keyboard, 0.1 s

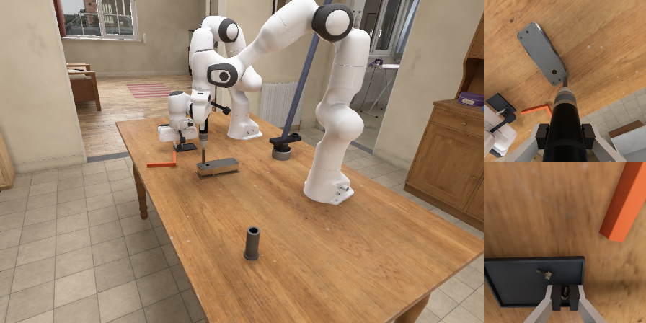R -304 608 1353, 0 100 1, -90 0 -43, 9. L -134 379 1063, 0 100 0, -8 0 -100, 37. Camera 630, 3 45 89, 100 -6 0

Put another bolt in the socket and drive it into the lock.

R> f1 L> x10
